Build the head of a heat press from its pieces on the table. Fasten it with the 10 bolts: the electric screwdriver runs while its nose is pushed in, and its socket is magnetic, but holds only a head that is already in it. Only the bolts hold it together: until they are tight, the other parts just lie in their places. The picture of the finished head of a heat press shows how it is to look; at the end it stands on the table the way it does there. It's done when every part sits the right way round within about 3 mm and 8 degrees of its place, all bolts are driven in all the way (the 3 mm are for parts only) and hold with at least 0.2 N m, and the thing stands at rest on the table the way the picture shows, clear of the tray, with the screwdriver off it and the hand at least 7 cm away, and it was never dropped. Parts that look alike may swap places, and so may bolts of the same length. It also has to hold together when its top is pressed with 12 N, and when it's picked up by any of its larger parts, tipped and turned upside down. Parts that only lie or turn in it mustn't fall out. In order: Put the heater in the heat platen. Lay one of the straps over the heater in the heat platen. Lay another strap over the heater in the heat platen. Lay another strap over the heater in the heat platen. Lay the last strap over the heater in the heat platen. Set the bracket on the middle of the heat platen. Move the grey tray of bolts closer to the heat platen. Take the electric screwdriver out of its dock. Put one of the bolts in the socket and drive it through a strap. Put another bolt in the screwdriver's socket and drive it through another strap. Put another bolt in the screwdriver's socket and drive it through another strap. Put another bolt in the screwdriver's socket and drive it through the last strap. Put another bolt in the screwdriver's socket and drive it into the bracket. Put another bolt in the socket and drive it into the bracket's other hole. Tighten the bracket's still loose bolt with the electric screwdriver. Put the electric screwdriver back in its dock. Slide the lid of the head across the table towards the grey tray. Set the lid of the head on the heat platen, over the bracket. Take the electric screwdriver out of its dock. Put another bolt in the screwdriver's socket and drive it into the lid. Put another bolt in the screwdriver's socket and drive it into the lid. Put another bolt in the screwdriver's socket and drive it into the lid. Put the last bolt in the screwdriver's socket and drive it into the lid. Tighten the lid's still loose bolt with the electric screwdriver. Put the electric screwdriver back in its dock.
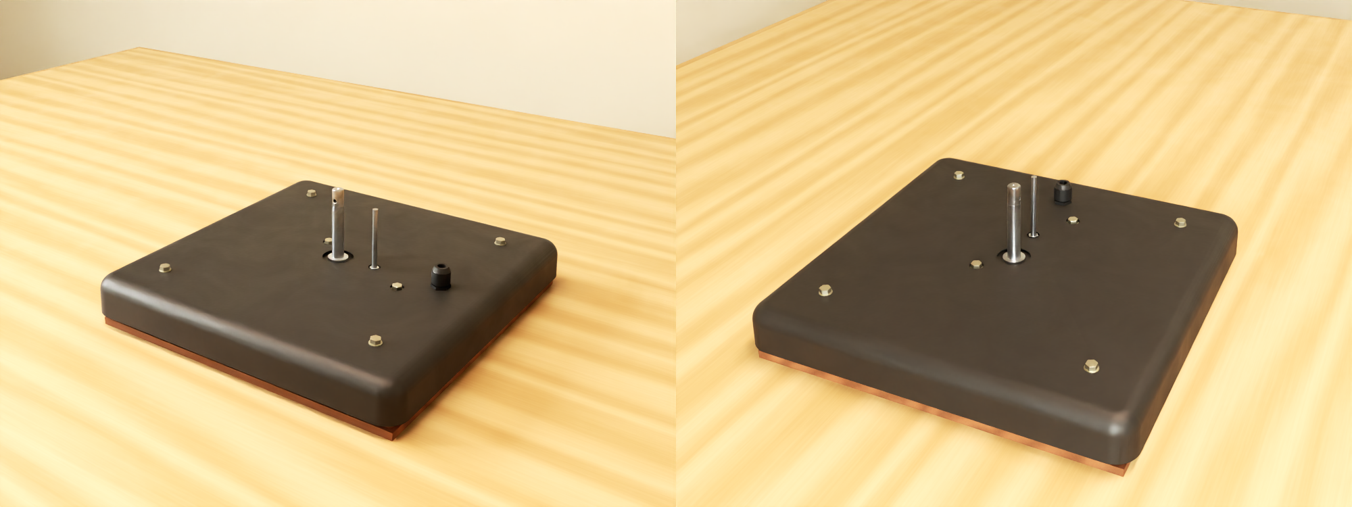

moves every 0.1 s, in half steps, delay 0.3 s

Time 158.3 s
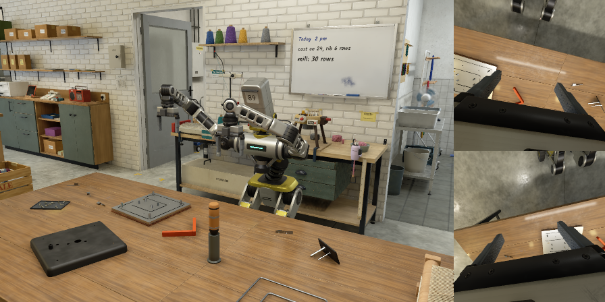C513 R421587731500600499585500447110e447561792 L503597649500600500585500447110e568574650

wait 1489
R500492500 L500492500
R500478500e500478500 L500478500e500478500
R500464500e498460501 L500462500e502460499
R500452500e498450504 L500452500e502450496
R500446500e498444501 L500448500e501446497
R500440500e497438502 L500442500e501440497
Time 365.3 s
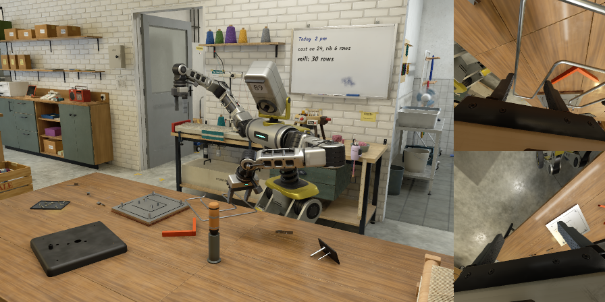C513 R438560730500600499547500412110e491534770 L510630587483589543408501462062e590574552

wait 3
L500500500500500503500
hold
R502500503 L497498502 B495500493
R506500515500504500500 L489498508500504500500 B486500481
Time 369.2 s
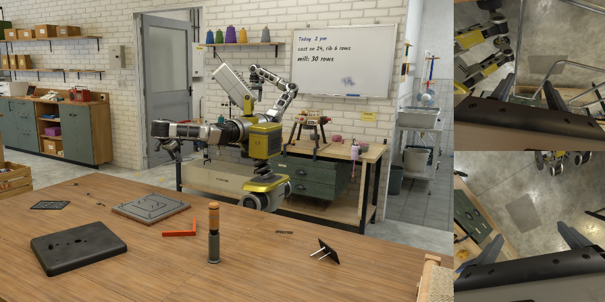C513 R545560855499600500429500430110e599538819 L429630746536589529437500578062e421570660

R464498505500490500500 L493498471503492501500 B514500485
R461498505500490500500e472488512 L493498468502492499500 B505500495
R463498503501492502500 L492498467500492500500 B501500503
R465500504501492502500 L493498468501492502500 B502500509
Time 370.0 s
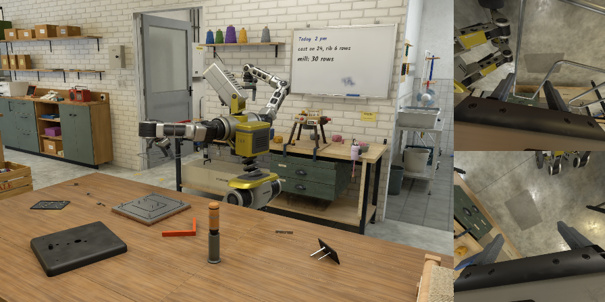C513 R534560867499600500429499430110e587534828 L417630758536589530437500577062e407574670

R475500499500496500500 L497500480501496502500 B510501537
R475500498500494500500 L498500482502496501500 B512501542
R479500496500494500500 L498498482502496500500 B513500548
R480500500500496500500 L499498484500496500500 B514500552
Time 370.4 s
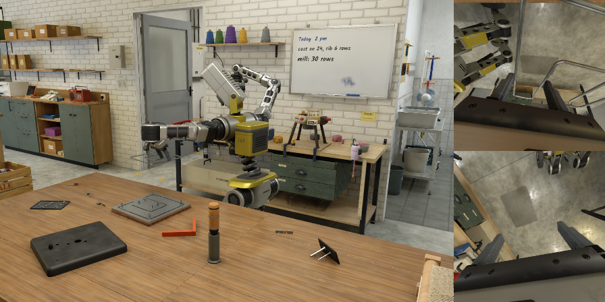C513 R515560870500600500438500422110e572532835 L413630747533588533428501569062e413575659

R480500499500496502500 L502500486500494500500 B515501556
R481500494500496502500 L501500486 B516501561
R482500493500496500500 L501498484500496502500 B517501565
R484500494500496500500 L502498486500496502500 B517501568
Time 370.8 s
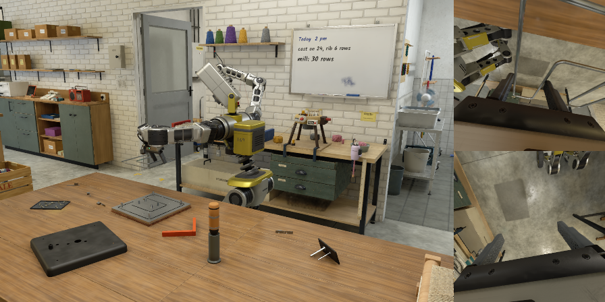C513 R486560870500600500453500412110e549530845 L408630731526588539417500555062e424577644

R486500493500496500500 L503500488 B518502571
R488500495 L505500490500498500500 B520502575
R489500494502498500500 L504500490500496500500 B521501577
R489500495 L504498493 B521501579
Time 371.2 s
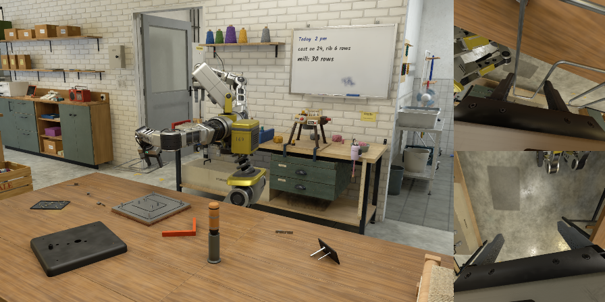C513 R455560864500600499472499404110e517529852 L406630713517588543407500537062e441579629

R493500496500498500500 L504498495 B521502580
R494500494 L502500494500498500500 B521502582
R496500494500498500500 L502500494 B521502583
R497500496499498502500 L504498496 B522501583
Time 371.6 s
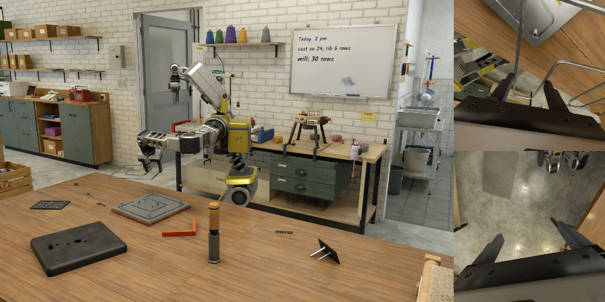C513 R412560846500600500500500400110e480528851 L408630687505588546400500509062e464580617

B522501583
R500500500 B522502583
B521502582
B521502581
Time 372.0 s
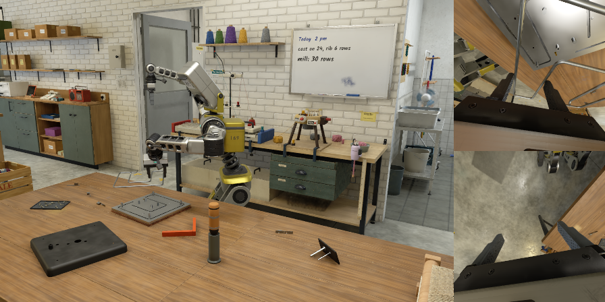C513 R382560823500600500524500403110e442528842 L416630667494588546401501486062e489580612

R503500503 L499498501 B521501580
R502500506 L494500502 B520501578
R502500509500502500500 L492500503498502501500 B519501575
R504500509 L495498503 B519502572
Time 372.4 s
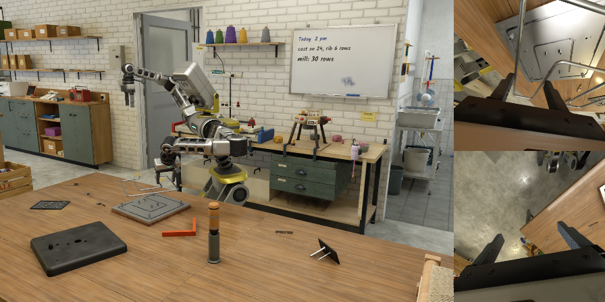C513 R353560785500600499550500414110e410528824 L431630646481588543409501458062e513580614

R502500511500502500500 L494498501499502503500 B519501569
R502500512500504500500 L491500500501504502500 B517501565
R500500515 L488500503500504500500 B516501561
R502498516500504500500 L489498504 B515501558
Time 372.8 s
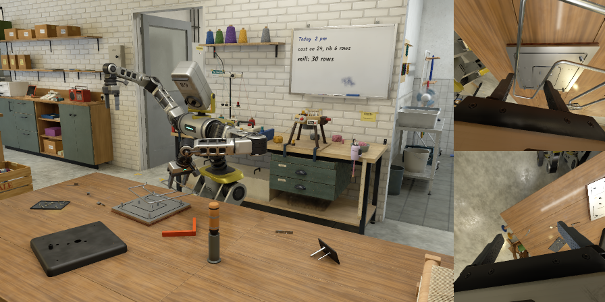C513 R339560751500600499569500427110e385528802 L445630633472589537421500439062e533579619

R501500515 L488498502498502501500 B514501554
R499502517500504500500 L487498500498504501500 B513500549
R499500521500504500500 L485498500500504500500 B511500543
R496500521500504500500 L484498501500504500500 B510500538
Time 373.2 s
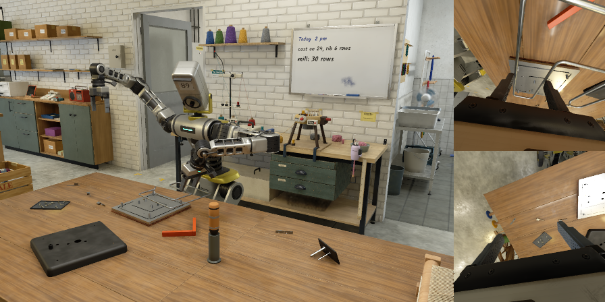C513 R333560723500600499580500440110e369529781 L458630624466588532433500426062e547579626

R498498521500504500500 L484498501498506502500 B509501533
R497500521500504500500 L484500498 B508500528
R497500523500504500500 L482500498498504500500 B506500522
R497500524500506500500 L480498500498506500500e480484484 B504500516
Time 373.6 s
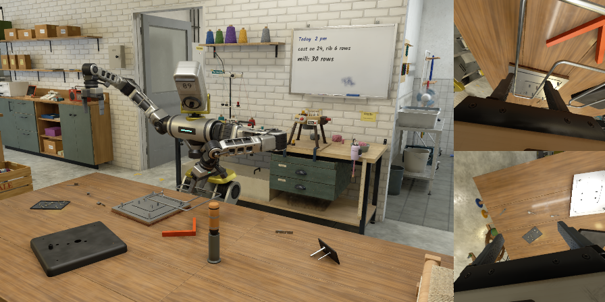C513 R331560705500600500586500449110e360530766 L466630620463588528441501419062e554577631

R496500524500506500500 L482498500500506500500 B502500510
R496500524500504500500 L482498497500504500500 B501500505
R496500522500504500500 L482498499498504500500
R495500518500504500500 L486498499498504502500
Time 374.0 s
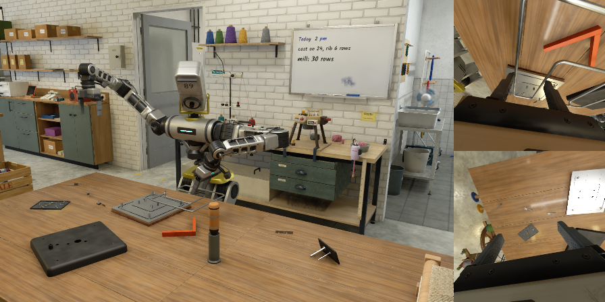C513 R331560698500600500588500452110e355532760 L469630618461588526444500417062e556575632

R497500512500504500500 L492498499
R500500506 L494498500
R500500502
hold
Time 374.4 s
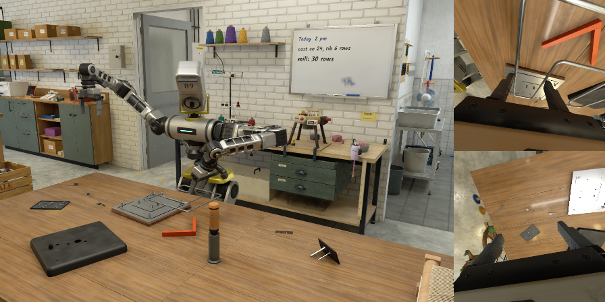C513 R330560701500600500586500450110e355533763 L466630617462588527442500419062e553573630

hold
hold
hold
hold
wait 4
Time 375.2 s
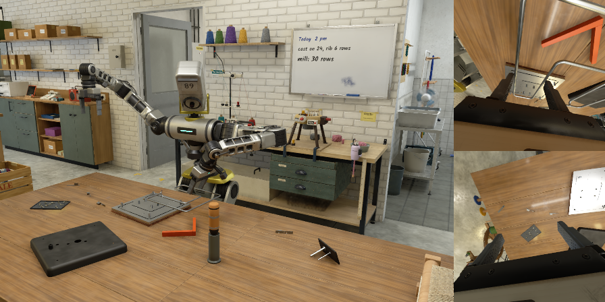C513 R330560702500600500586500449110e354534763 L465630617462588527441500419062e552573629

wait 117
L496500504
L485502517
L470508530
L455514545
L446518560
L439518566498502502500e450486467
Re500500500 L435520569
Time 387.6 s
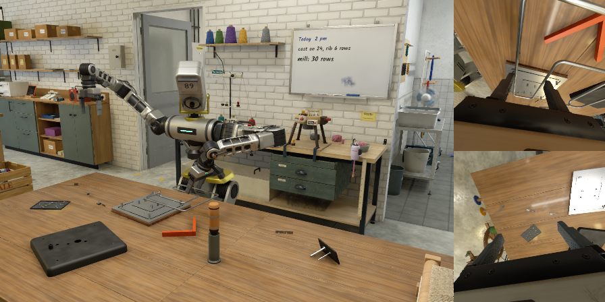C513 R330560702500600500586500449110e355534763 L462631621462588527442500419062e551573628

L435522567500502502500e425486465
L437522567
L433516567
L433518571500502500500
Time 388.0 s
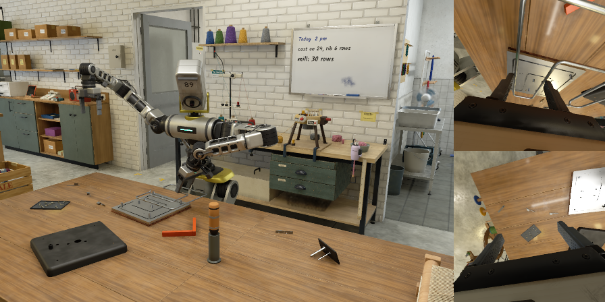C513 R330560702500600500586500449110e354533764 L450635633462588527441499419062e540571621

L435520569e394490481
L440522562498502502500
L453524549
L468528532
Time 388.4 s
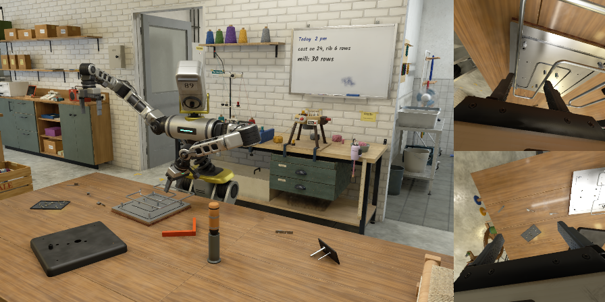C513 R330560702500600500586500449110e354533763 L433640650463588528440500420062e519569614

L485532513
L496528502
hold
L502502498
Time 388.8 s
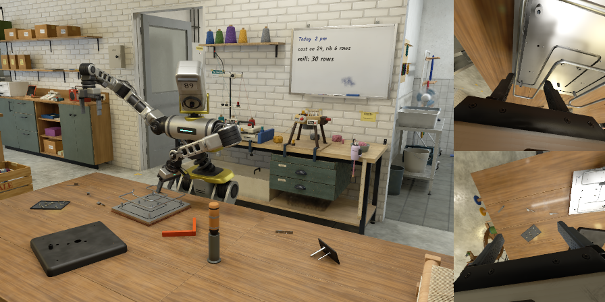C513 R330560702500600500586500449110e354533763 L423646662463588528439500421062e501570612

hold
hold
hold
hold
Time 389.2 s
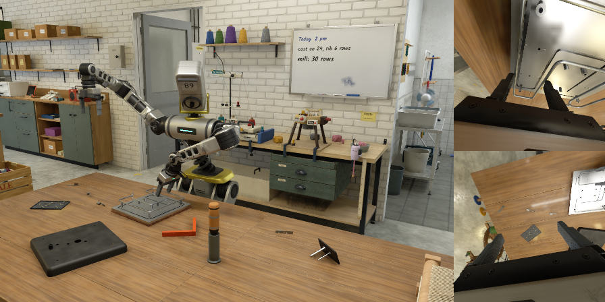C513 R330560702500600500586500449110e354533763 L422650662462588528439500421062e500572612

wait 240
L498502498
L498514498500500500500
L500524496
L500526498500500498500
L498524498e488508501
L498518498500500500500
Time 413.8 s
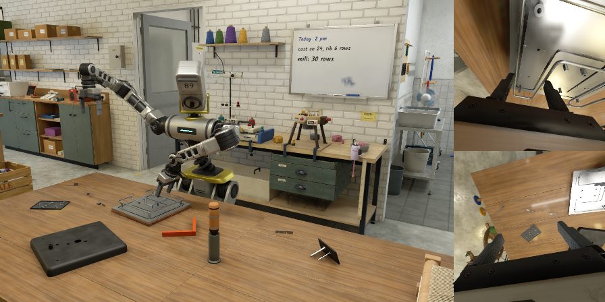C513 R330560702500600500586500449110e354533763 L422651662463588528439500421062e499573612

L500510500
hold
hold
hold
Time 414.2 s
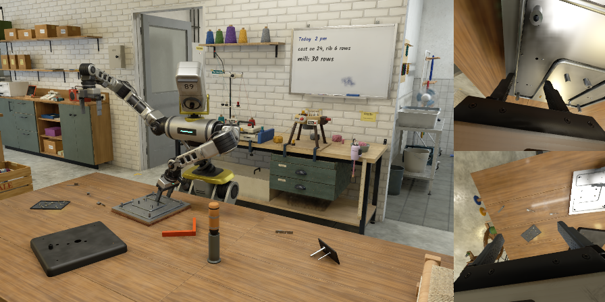C513 R330560702500600500586500449110e355534763 L422657662464589529439501421062e497576612

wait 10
L500502500500500498514
L500502500500500498510
L498502496500500500500
hold
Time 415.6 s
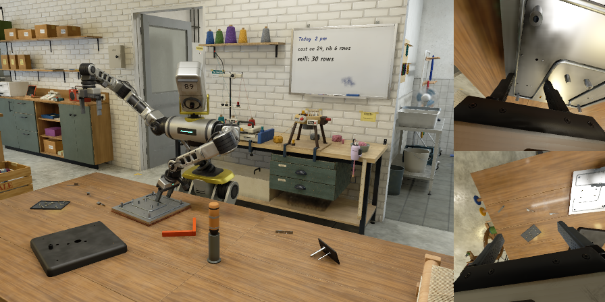C513 R330560702500600500586500449110e355534763 L422657662463588529439501421062e498576612

L500502500
L500502500
hold
hold
